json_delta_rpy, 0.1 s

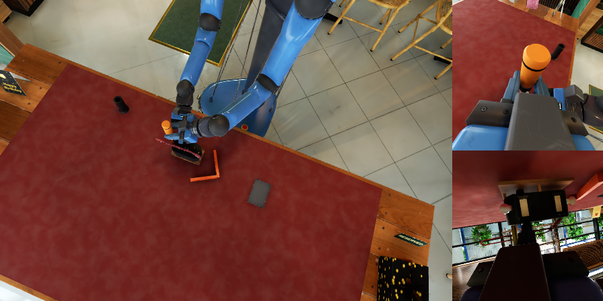R 572 166 90, 60 63 -49, -73 68 -1, 0. L 604 156 218, 61 -59 -54, -69 -72 0, 32. Base. Camera 715 544 1154, -24 -20 -95, -78 62 7

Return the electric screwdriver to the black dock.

{"left": {"position": {"x": 0.1, "y": 0.0, "z": 8.2}, "grip": 0.00}}
